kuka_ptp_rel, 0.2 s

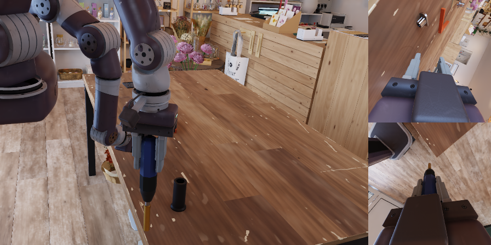R joints 42 13 30 111 1 26 -102, 299 -404 1071, 0 0 -100, 86 -50 0, 33. L joints -46 76 30 79 83 -64 101, 426 93 862, 68 57 -46, 30 35 89, 46. Torso joints 855. Base. Camera 121 -975 1426, 36 84 -40, 93 -37 7

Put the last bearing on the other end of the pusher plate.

R: GRIP(22.5)
L: PTP_REL {A1 0.90, A2 2.67, A3 -0.73, A4 -5.29, A5 6.62, A6 -1.61, A7 9.63}
